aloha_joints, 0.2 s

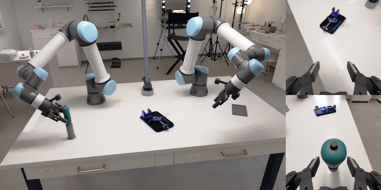R joints -47 17 105 82 59 -148, 522 -541 144, 0 74 -67, 100 0 1, 70. L joints -13 19 88 81 65 41, 608 307 209, -29 -50 -82, -86 50 0, 70. Camera 1625 -211 785, -89 9 -44, 12 99 -3
[-0.229, 0.332, 1.540, 1.421, 1.140, 0.714, 0.82, -0.820, 0.289, 1.824, 1.427, 1.035, -2.589, 0.82]

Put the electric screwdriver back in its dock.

[-0.229, 0.332, 1.540, 1.421, 1.140, 0.714, 0.82, -0.820, 0.289, 1.825, 1.427, 1.036, -2.588, 0.82]
